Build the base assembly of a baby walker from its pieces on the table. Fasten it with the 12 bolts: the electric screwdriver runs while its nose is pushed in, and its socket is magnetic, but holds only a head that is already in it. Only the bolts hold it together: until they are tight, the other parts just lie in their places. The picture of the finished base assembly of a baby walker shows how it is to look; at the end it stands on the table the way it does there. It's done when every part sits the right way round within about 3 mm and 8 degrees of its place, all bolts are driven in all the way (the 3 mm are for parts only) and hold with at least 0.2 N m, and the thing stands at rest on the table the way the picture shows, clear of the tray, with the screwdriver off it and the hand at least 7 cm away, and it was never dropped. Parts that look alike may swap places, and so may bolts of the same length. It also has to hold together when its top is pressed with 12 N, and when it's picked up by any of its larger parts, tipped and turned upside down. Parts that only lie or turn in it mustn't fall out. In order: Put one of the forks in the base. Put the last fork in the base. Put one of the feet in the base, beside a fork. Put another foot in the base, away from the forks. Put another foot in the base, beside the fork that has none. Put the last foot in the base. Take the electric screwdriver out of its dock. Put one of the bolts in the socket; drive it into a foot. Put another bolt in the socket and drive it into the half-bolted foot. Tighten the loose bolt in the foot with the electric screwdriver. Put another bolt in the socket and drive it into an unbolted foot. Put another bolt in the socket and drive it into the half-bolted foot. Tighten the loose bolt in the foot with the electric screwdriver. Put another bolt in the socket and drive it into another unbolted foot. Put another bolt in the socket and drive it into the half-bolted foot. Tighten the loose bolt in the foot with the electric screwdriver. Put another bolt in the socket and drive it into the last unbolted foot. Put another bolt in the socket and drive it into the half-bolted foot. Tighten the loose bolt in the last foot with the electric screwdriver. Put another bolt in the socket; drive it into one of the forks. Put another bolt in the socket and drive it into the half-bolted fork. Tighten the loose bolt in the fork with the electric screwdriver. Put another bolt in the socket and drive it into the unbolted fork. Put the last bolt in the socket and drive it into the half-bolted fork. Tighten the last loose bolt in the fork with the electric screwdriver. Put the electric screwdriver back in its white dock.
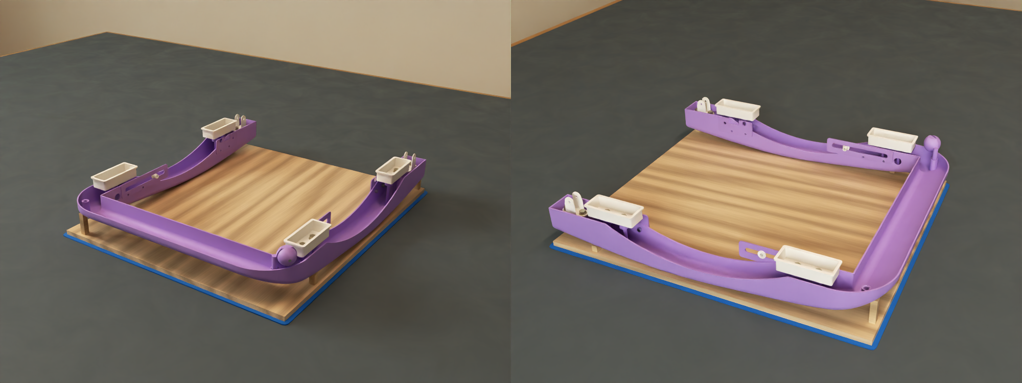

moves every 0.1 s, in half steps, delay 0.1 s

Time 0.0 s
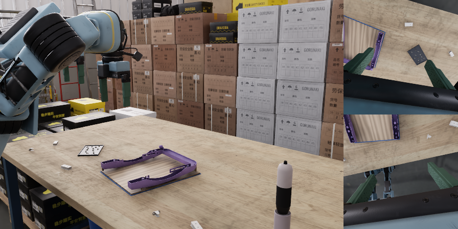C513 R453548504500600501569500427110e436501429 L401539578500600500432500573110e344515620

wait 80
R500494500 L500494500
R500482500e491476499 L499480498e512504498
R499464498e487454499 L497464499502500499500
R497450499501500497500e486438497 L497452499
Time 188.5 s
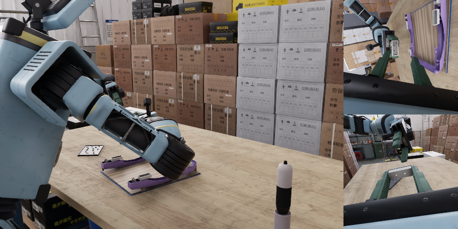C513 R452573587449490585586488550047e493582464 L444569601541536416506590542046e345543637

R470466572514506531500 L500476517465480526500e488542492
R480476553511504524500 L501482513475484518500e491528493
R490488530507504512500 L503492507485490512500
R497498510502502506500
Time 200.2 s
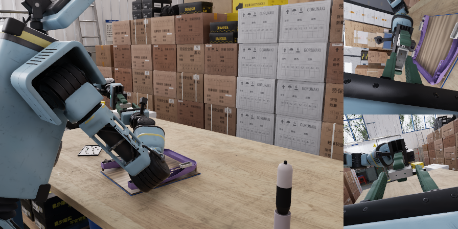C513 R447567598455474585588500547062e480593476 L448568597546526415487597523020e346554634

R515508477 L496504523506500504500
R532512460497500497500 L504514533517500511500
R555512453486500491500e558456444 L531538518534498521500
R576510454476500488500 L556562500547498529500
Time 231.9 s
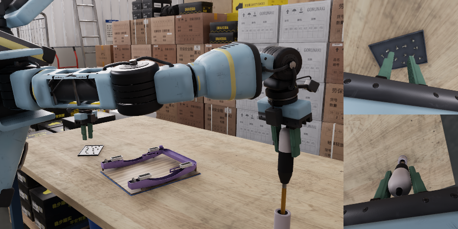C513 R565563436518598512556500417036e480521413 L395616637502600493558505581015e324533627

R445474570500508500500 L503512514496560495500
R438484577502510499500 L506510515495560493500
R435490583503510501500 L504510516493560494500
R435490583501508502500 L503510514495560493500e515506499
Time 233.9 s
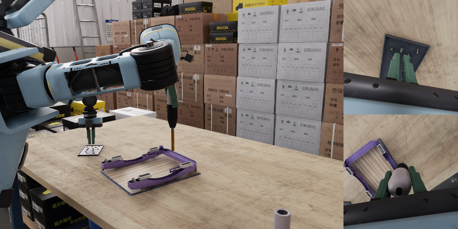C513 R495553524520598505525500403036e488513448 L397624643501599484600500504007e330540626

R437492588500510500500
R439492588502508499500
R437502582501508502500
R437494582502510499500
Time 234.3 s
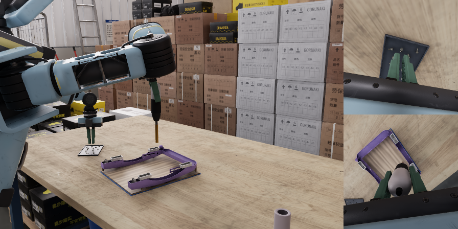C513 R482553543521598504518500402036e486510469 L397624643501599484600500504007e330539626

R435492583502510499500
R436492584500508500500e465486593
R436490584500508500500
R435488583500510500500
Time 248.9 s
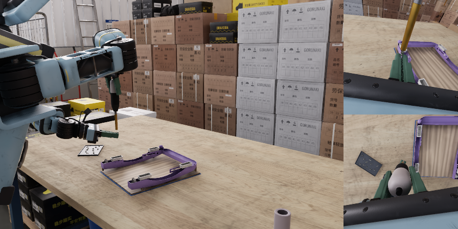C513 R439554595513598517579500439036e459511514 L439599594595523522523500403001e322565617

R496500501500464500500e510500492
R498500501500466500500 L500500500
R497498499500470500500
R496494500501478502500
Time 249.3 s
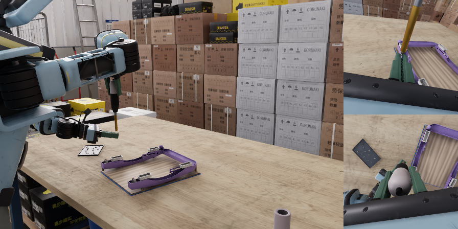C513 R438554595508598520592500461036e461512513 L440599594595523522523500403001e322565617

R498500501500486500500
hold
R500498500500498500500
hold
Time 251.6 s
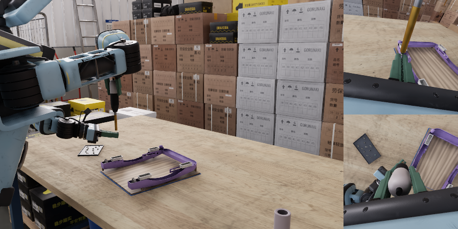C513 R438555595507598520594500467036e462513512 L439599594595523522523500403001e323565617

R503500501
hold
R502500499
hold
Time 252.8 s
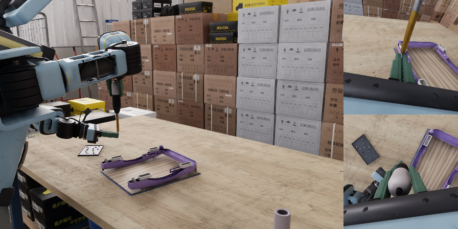C513 R440556595507598520594500467036e462513512 L440599594595523522523500403001e323565617

R504500499 L500498500
R502502499
R500498500 L500498500
R498498501
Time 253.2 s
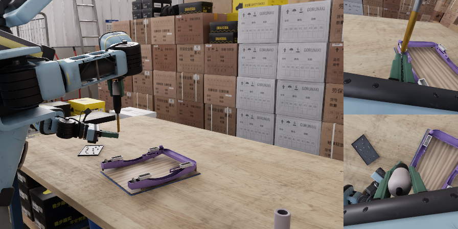C513 R441556595506598520594501467036e463514512 L439600594595523522523500403001e323565617

hold
hold
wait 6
R497498499
hold
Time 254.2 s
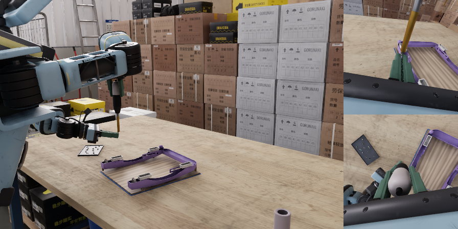C513 R440556595507598520594500467036e463514512 L440599594595523522523500403001e323565617

hold
R500500500
R500502500
hold
R497502499
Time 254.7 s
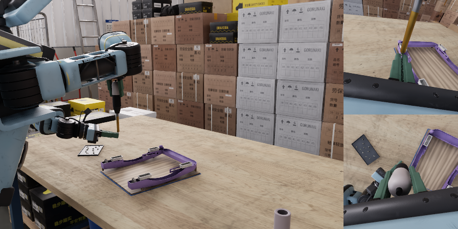C513 R440556595506598520594501467036e463514512 L439600594595523522523500403001e323565617

R497502497
R497500497
R495500498
hold
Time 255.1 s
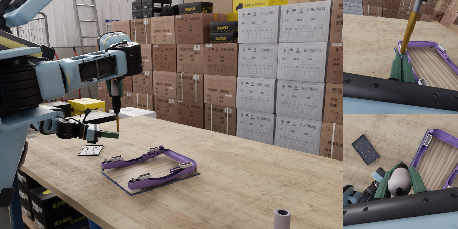C513 R440556595507598521594500467036e463514512 L439600594595523522523500403001e323565617

R496500500 L500498500499500503500
L499498498498500511500
R500500500 L497498499496500519500
L497498499495500521500
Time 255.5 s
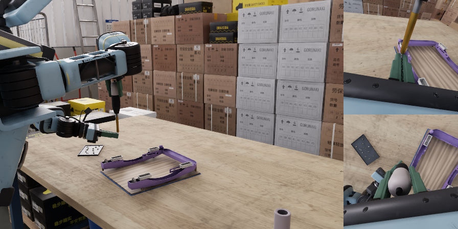C513 R439556595508598520594499467036e462514512 L439600594593529522523500403001e324562619

L497500499496500519500
L497500499497500510500
R500500500 L499498498
R500500500 L500498500
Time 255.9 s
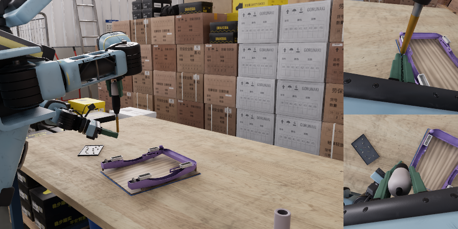C513 R439557595507598520594500467036e462514512 L439600593589540521523500403001e326558621

hold
hold
hold
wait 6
R500500500500508500500
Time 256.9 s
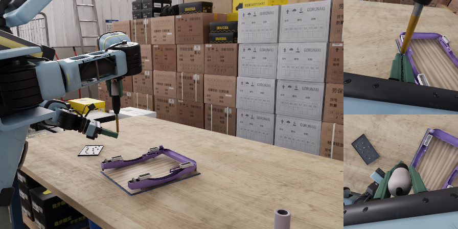C513 R439557595507598520594500467036e462514512 L439600593589540521523500403001e326558621

R502500499500538500500
R503500497500568500500
R503500497500582500500
R503500497500584500500e477488517
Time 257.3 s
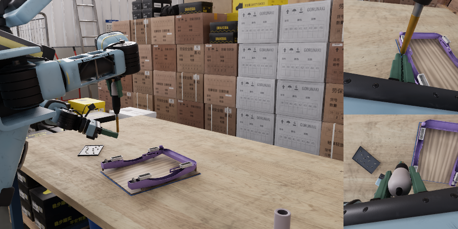C513 R440557594514598515572500431036e460513514 L439600593589540521523500403001e326558621

R503498497500582500500
R501498497500582500500
R500498496500584500500
R499498496500576500500e475496518
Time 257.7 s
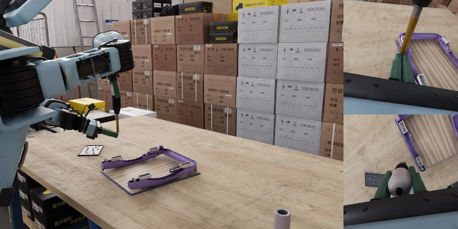C513 R441557594521598504517500402036e454512519 L439599593590539521523500403001e326558621

R499500496500544500500 Le502498499
R499500498500514500500
hold
hold
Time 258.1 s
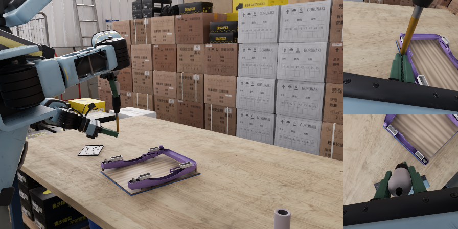C513 R441557593521598500498500400036e452511520 L439600593589540521523500403001e326557621

L500498500
hold
hold
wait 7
L500500500500500500514
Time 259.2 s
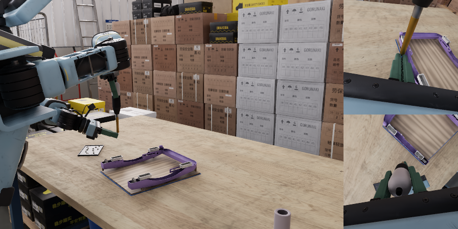C513 R441557593521598500498500400036e452511520 L439600593589539521523500403001e326557621

L500500500500500500506
hold
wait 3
R499496498
R499494498
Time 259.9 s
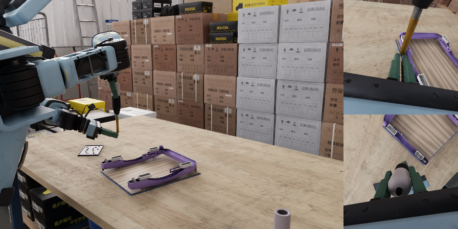C513 R441557593521598500498500400036e452511520 L439600593589539521523500403005e326557621

R499490498
R499486498
R499480496
R501480491
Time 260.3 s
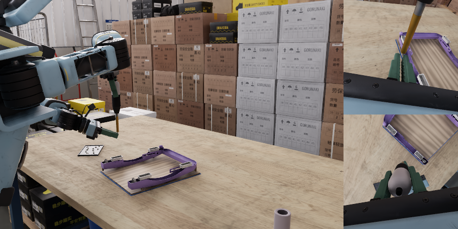C513 R441555593521598500498500400036e452510520 L439600593589539521523500403005e326557621

R502482484
R503486486
hold
hold
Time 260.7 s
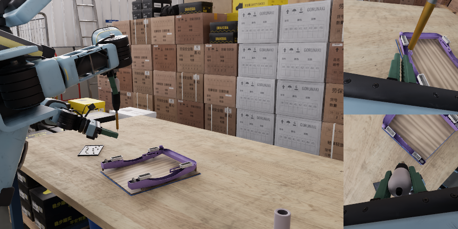C513 R441552590521598500498500400036e454508518 L439600593589539521523500403005e326557621

hold
hold
hold
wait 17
L500500500500500500504
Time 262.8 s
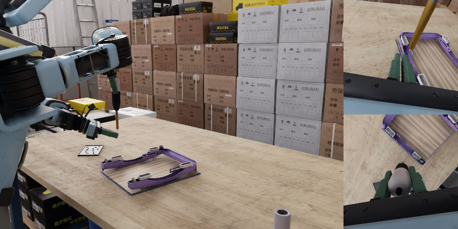C513 R441552591521598500498500400036e454508518 L439600593589539521523500403005e326557621

R501508491500492500500 L488498502494496502500
R501520480500478500500 L472498506482492505500
R505532468500466500500 L467504515469484510500
R506540459500456500500 L469514525456478513500
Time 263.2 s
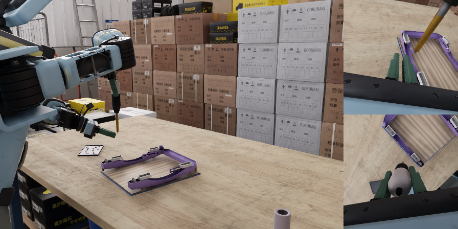C513 R442556587521598503513500401036e460511514 L434600595587545521529488405008e322556622

R506546455501450502500 L474518532448474516500
R504546455499450503500 L474522532446472516500
R503540463498458501500 L474520532449470517500
R499536468498466501500 L474520532451468517500
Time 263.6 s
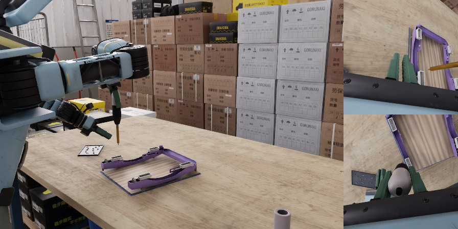C513 R443567578518598510547501412036e470517505 L428604602576562517551459424008e318552623

R498534479500478500500 L474518532451466519500
R500532489500488500500 L473520530454464520500
R500520496 L474520532456462519500
L474520532457460521500
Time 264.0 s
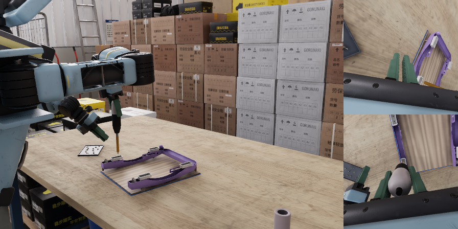C513 R443573575517598512557501418036e473521502 L423608607565575512571446454008e316549624

L474520532459460522500
L472520528462458523500
L472520528466456522500
L472518528468454523500
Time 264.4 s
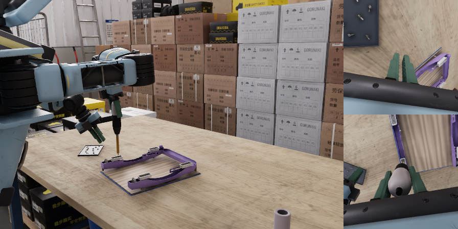C513 R443573575517598512556501417036e473521501 L416613615547588504588452501008e316548624

L472518528469452525500
L473516530471452526500e516492502
R500498500 L471516530474452527500
L472516532477450528500
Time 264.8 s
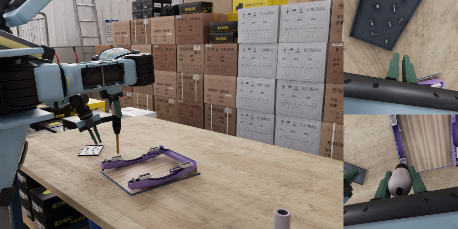C513 R443573575517598512556501417036e473521501 L410617621529596498587474542008e318547624

L475518529478452528500
L477520528480456525500
L483524522486466518500
L489530511492480512500
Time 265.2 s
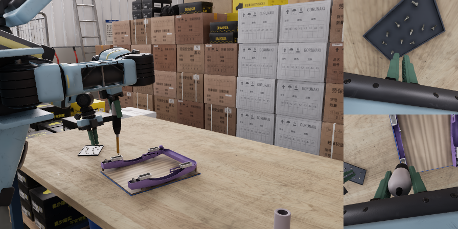C513 R443573575517598512556501417036e473521502 L405621627514598490571497570008e323548624

L493524505496490506500
hold
hold
hold
hold
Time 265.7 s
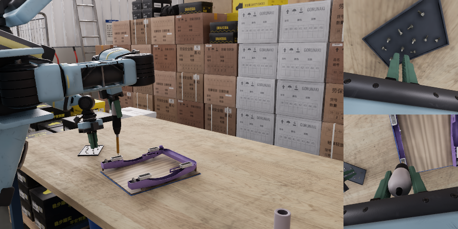C513 R443573575517598512556501417036e473521502 L404624627512599489568500573008e324550624

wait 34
R499500498e500492500 L500502500
R498506494 L498510501
R499512492 L496518501
R498512494 L496518501
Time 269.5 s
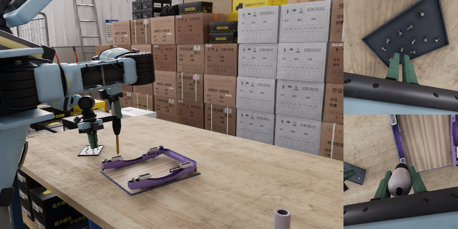C513 R443575574517598512556501417036e473521501 L404626628512599489568500573008e324551623

R499508498 L498516501
R500504500 L500510500
R501502502
R500500500 L500502500
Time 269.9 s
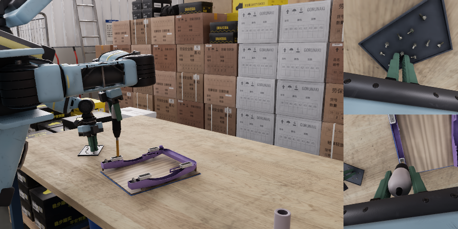C513 R443577574517598512556501417036e473522501 L404629628512599489568500573008e324552623

hold
hold
L500500500500500500492
hold
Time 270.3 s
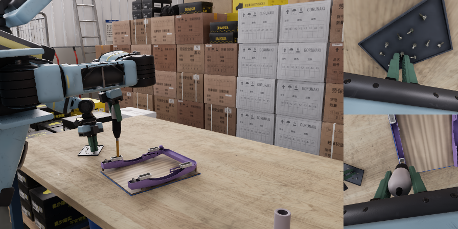C513 R443577574517598512556501417036e474522501 L404629628512599489568500573008e324552623

hold
R500498500
hold
hold
hold
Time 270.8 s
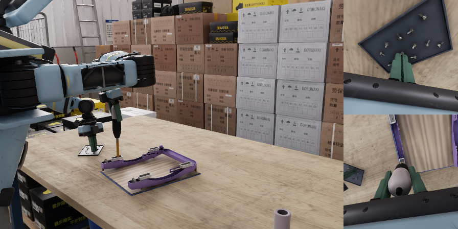C513 R443577574517598512556501417036e474522501 L404629628512599489568500573001e324552623

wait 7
R498500501
R498502501
R500502500
R500502500
hold
R500498500
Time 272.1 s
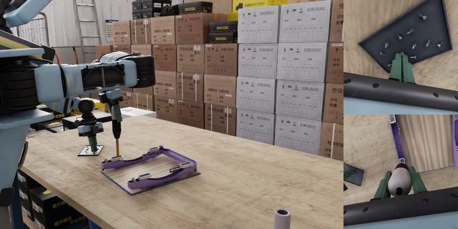C513 R443578574517598512556501417036e473523501 L404629628512599489568500573001e324552623

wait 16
R500500500
hold
R500502500
hold
hold
hold
hold
hold
hold
hold
hold
R500500500
R500498500
R503496501
R503494501
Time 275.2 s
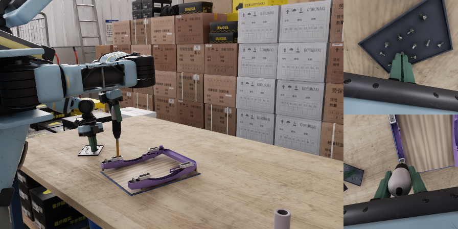C513 R443578574517598512556501417036e473523501 L404629628512599489568500573001e324552623

R503494501
R501498502
R501502502
hold
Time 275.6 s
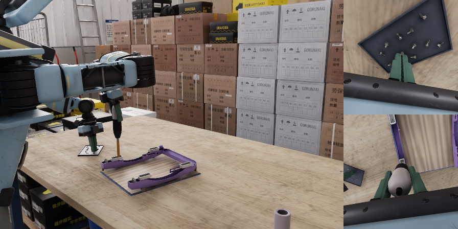C513 R443578574517598512556501417036e473523501 L404629628512599489568500573001e324552623

hold
hold
hold
hold
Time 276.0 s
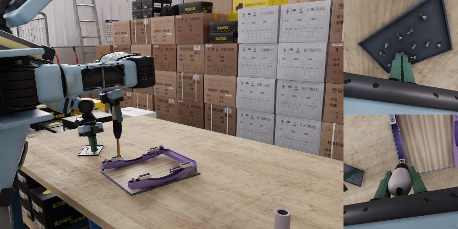C513 R443578574517598512556501417036e473523501 L404629628512599489568500573001e324552623

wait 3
R498496501
R496498501
R498500501
R500502500
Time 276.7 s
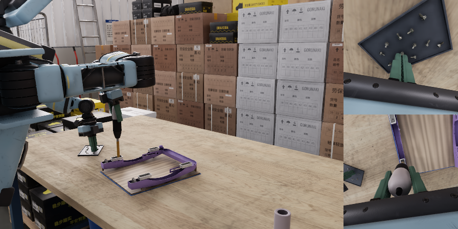C513 R443578574517598512556501417036e473523501 L404629628512599489568500573001e324552623

R502504499
R500506500
R498504501
R497504499
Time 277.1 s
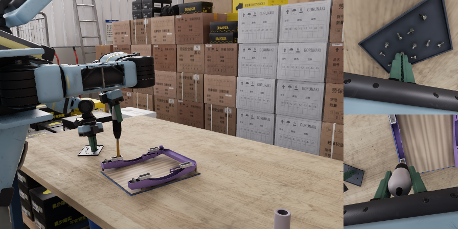C513 R443578574517598512556500417036e473523501 L404629628512599489568500573001e324552623

R500504496
R503504497
R501502502
hold
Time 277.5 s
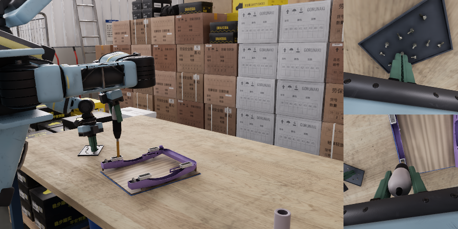C513 R443578574516598513556501417036e474523501 L404629628512599489568500573001e324552623

R498504501
R499504498
R499504498
hold
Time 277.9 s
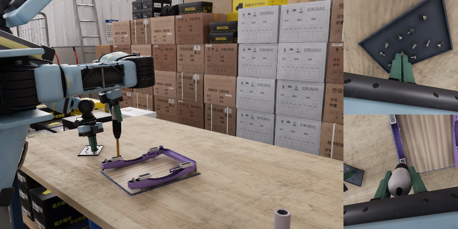C513 R443578574517598512556501417036e473523501 L404629628512599489568500573001e324552623

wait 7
R497502499
R497500497
hold
hold
R501502502
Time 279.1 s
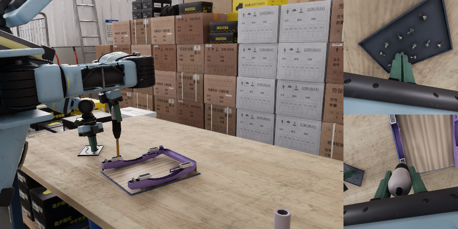C513 R443578574517598513556501417036e473523501 L404629628512599489568500573001e324552623

hold
hold
hold
hold
hold
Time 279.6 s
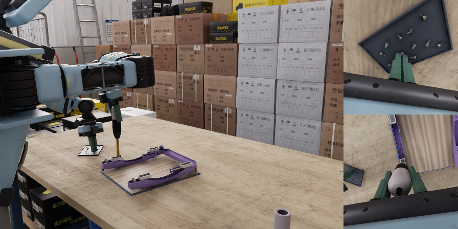C513 R443578574517598512556500417036e473523501 L404629628512599489568500573001e324552623

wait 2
R502500499
R506500498
R506500498
hold
R499498503
